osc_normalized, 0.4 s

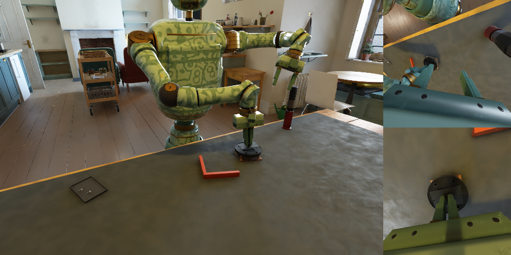R 481 63 826, 10 6 -99, -31 -95 -9, 7. L 388 320 1016, 7 -38 -92, 49 82 -30, 64. Base. Camera 1074 -507 1252, -81 42 -41, 46 89 -1

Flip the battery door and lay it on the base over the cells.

[0.004, 0.024, -0.005, -0.039, 0.001, -0.024, 1.00, -0.117, 0.515, 0.009, 0.387, 0.175, 0.518, -0.16, 0.000, 0.000, 0.000]
